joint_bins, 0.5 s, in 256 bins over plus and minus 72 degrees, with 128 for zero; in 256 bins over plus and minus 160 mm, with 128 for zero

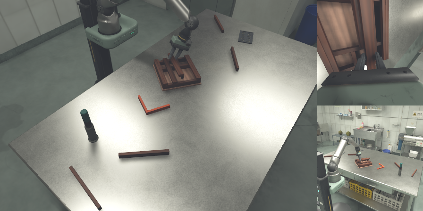R joints -10 44 -3 82 -20 71 54, 595 -5 85, -20 -40 -90, -56 -71 44, 29. Torso joints 430. Base. Camera 1244 -931 933, -42 51 -75, 77 64 0

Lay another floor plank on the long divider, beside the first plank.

128 129 128 130 128 126 129 46 128 128 128 128
